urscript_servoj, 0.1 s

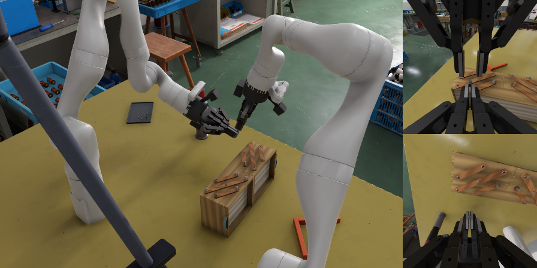R joints 13 42 -44 73 12 64 59, 463 81 232, -11 31 -94, -94 -34 0, 20. L joints -12 35 -4 134 -95 60 -13, 451 116 186, 31 -84 -44, -94 -35 1, 3. Camera -348 -544 945, 57 56 -60, 68 -73 -4
servoj([0.2341, 0.7365, -0.7592, 1.2815, 0.2024, 1.1244, 1.0333]) # right
rq_move(194) # right
servoj([-0.2068, 0.6101, -0.0716, 2.3417, -1.6650, 1.0458, -0.2199]) # left
rq_move(247) # left

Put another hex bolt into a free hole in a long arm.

servoj([0.2355, 0.7375, -0.7587, 1.2832, 0.2030, 1.1217, 1.0324]) # right
rq_move(245) # left
